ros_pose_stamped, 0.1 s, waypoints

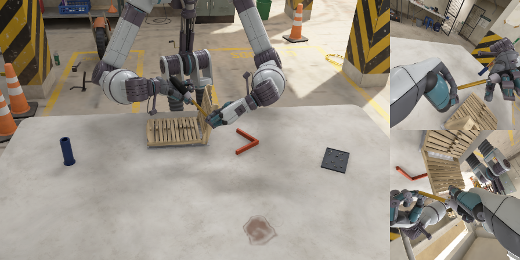R 495 -207 310, 36 89 26, -72 45 -53, 0, tips 84 118 98, 32 63 104, 7 52 90. L 567 -197 179, -70 -49 -52, -63 77 12, 0, tips 24 -50 133, 28 -66 136, 9 -55 84. Base. Camera 1711 -815 966, -75 37 -54, 44 90 0
right_pose: {position: {x: 0.4952, y: -0.2072, z: 0.3096}, orientation: {x: -0.471, y: 0.384, z: 0.235, w: 0.759}}
right_gripper: {position: 0.0000}
right_thumb: {thumb_x: 0.0838, thumb_y: 0.1177, thumb_z: 0.0978}
right_index: {index_x: 0.0317, index_y: 0.0631, index_z: 0.1039}
right_middle: {middle_x: 0.0074, middle_y: 0.0522, middle_z: 0.0900}
left_pose: {position: {x: 0.5674, y: -0.1968, z: 0.1793}, orientation: {x: 0.319, y: -0.813, z: 0.114, w: 0.474}}
left_gripper: {position: 0.0000}
left_thumb: {thumb_x: 0.0240, thumb_y: -0.0503, thumb_z: 0.1331}
left_index: {index_x: 0.0276, index_y: -0.0658, index_z: 0.1355}
left_middle: {middle_x: 0.0091, middle_y: -0.0545, middle_z: 0.0837}
base: {forward: 0.0000, left: 0.0000, turn_left: 0.000}

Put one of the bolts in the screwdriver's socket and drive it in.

right_pose: {position: {x: 0.4951, y: -0.2068, z: 0.3098}, orientation: {x: -0.469, y: 0.387, z: 0.237, w: 0.758}}
right_thumb: {thumb_x: 0.0833, thumb_y: 0.1176, thumb_z: 0.0983}
right_index: {index_x: 0.0317, index_y: 0.0618, index_z: 0.0993}
right_middle: {middle_x: 0.0074, middle_y: 0.0534, middle_z: 0.0843}
left_pose: {position: {x: 0.5664, y: -0.1988, z: 0.1801}, orientation: {x: 0.319, y: -0.813, z: 0.114, w: 0.474}}
left_thumb: {thumb_x: 0.0243, thumb_y: -0.0523, thumb_z: 0.1316}
left_index: {index_x: 0.0279, index_y: -0.0631, index_z: 0.1341}
left_middle: {middle_x: 0.0091, middle_y: -0.0545, middle_z: 0.0833}
base: {forward: 0.0001, left: -0.0006, turn_left: 0.001}
